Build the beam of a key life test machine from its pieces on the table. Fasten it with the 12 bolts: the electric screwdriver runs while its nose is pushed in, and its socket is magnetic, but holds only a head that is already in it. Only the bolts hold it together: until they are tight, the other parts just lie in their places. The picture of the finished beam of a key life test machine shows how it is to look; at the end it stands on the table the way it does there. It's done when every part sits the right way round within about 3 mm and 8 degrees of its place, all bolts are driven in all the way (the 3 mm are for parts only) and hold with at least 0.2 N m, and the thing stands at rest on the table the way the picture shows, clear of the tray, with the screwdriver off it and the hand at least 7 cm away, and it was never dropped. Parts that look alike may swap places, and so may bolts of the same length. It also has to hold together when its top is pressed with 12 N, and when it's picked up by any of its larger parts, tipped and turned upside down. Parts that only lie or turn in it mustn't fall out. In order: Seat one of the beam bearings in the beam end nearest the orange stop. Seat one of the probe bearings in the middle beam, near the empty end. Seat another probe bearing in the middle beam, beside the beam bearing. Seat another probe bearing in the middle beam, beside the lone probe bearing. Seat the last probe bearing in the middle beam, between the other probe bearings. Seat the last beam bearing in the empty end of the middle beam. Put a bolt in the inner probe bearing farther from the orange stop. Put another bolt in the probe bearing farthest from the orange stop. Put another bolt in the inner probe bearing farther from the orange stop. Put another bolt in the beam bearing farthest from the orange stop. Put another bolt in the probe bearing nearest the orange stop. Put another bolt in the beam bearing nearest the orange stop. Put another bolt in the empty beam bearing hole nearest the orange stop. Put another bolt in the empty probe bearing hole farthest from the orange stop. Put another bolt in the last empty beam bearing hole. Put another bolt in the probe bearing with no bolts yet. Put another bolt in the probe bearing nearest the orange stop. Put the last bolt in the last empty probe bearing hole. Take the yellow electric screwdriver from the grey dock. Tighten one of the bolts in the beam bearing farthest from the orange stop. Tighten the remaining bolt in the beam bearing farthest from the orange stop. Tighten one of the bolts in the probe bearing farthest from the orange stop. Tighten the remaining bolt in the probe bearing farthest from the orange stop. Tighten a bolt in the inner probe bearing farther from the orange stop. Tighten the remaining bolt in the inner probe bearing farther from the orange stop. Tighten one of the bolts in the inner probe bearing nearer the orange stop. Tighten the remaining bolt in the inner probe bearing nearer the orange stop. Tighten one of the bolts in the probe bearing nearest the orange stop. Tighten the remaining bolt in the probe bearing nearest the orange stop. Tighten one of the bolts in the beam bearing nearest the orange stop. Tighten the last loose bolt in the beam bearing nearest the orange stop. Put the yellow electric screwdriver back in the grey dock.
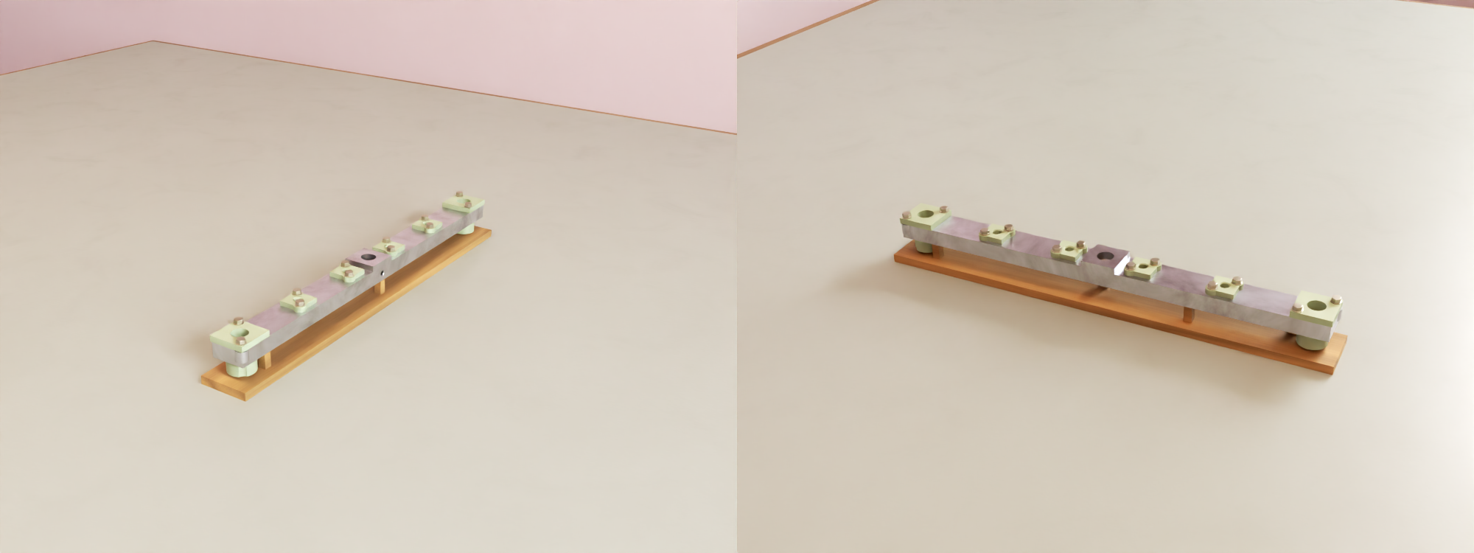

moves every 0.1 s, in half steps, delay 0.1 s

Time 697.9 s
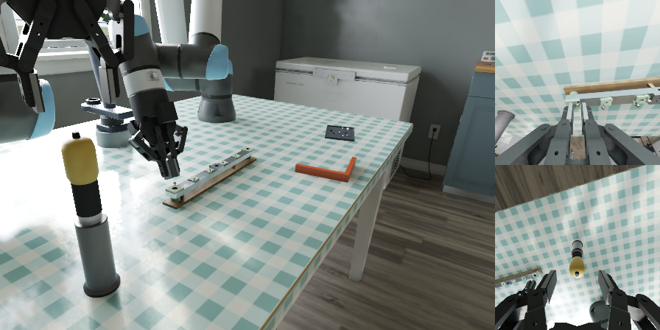C523 R456518337500600501426500433063 L463568406529591471565503576011

L544482551503490505500
L556494566504488507500
L565498570503486508500
L571500571503486508500
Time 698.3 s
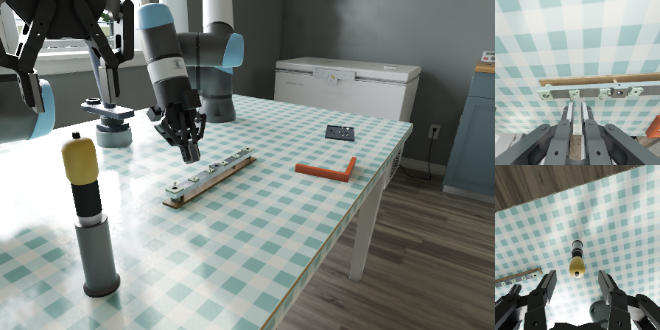C523 R456518337500600501426500433063 L475564420527593475558505581011

L574498572505486508500
L575496574505484508500
L571498576504484507500
L572502577504484507500
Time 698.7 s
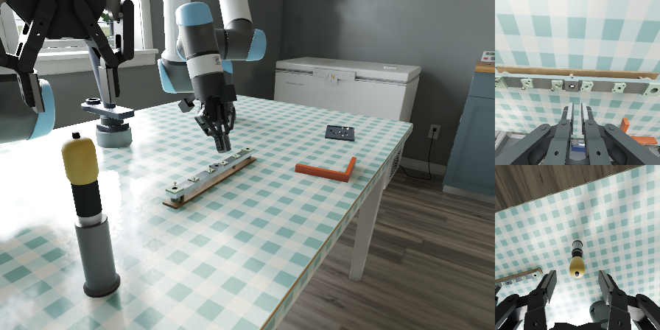C523 R456518337500600501426500433063 L489564435524595479549507587011

L573502579505486508500
L573502579505486508500
L568502575506484506500
L566504574506484506500
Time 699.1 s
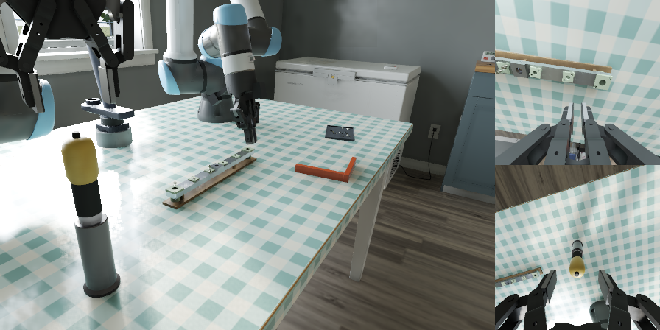C523 R456518337500600501426500433063 L505564452520597484539508592011

L568504578504486507500
L570504581504486507500
L571504579505484508500
L571502576505484508500
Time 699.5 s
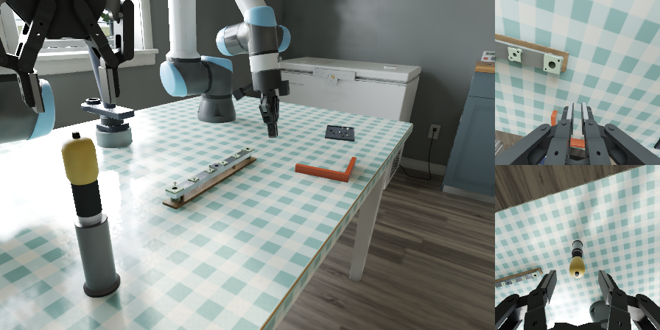C523 R456518337500600501426500433063 L520565469516598488528507596011

L571500576506486506500
L570498574506486506500
L574500576504484507500
L575502578504484507500
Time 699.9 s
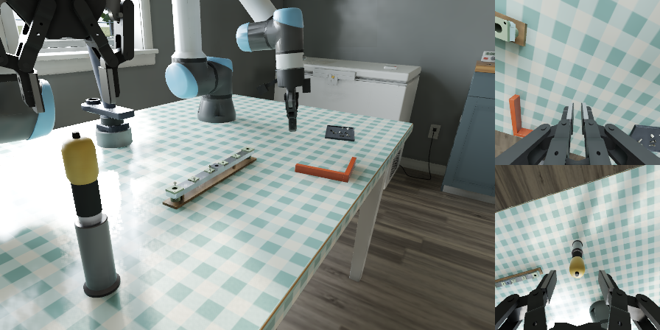C523 R456518337500600501426500433063 L536565486511599492517506598011

L572502577505486508500
L573500575507486507500
L574500572506486506500
L571502571504486507500
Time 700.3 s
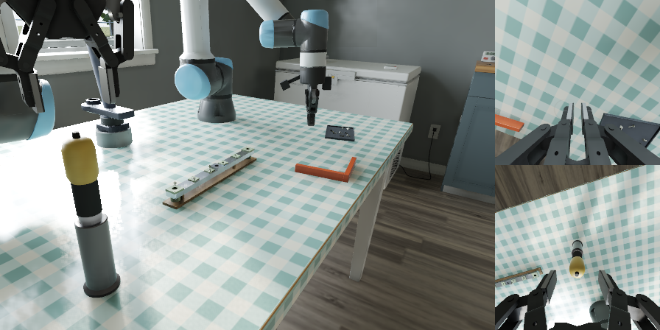C523 R456518337500600501426500433063 L554566505505600496504504600011

L572502573504484507500
L568506571506486506500
L566508567506488506500
L554514556503488505500
